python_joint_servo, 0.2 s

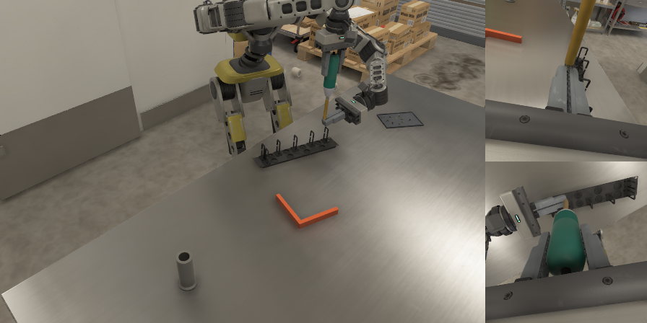R joints 110 3 -89 57 -74 102 55, 506 1 1073, 0 0 -100, 1 -100 0, 36. L joints 53 34 -63 78 -46 51 -83, 507 12 891, 4 -97 -24, -100 -4 0, 2. Torso joints 361. Base. Camera 1400 -678 1590, -72 32 -62, 40 92 0
right.servo_j([1.917, 0.059, -1.559, 0.997, -1.296, 1.780, 0.960])
right.gripper.move(0.036)
left.servo_j([0.917, 0.593, -1.100, 1.357, -0.797, 0.893, -1.440])
left.gripper.move(0.002)
torso.move(0.361)
base.move(0.000, 0.000, 0.000)

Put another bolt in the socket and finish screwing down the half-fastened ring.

right.servo_j([1.914, 0.062, -1.560, 1.003, -1.298, 1.775, 0.963])
right.gripper.move(0.026)
left.gripper.move(0.000)
